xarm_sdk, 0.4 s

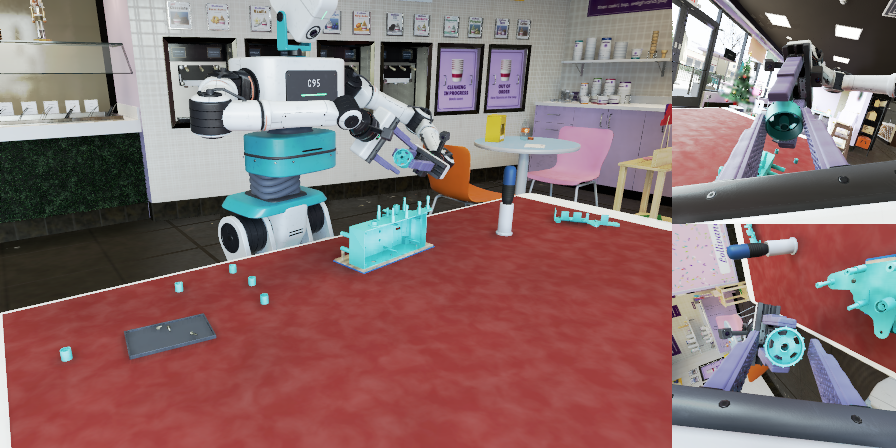R 430 56 244, 0 86 -51, -34 -48 -81, 66. L 428 67 241, 15 -97 20, -91 -6 42, 47. Base. Camera 1193 -997 462, -66 69 -30, 72 69 -1
right.set_servo_cartesian([429.5, 55.8, 244.4, -122.2, 17.0, -10.5])
right.set_gripper_position(437)
left.set_servo_cartesian([428.3, 67.4, 241.3, 65.0, -62.3, 31.3])
left.set_gripper_position(309)
base.move(0.0, 0.0, 0.0)

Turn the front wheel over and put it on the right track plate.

right.set_servo_cartesian([429.3, 55.6, 244.4, -122.2, 17.0, -10.5])
right.set_gripper_position(171)
left.set_gripper_position(244)
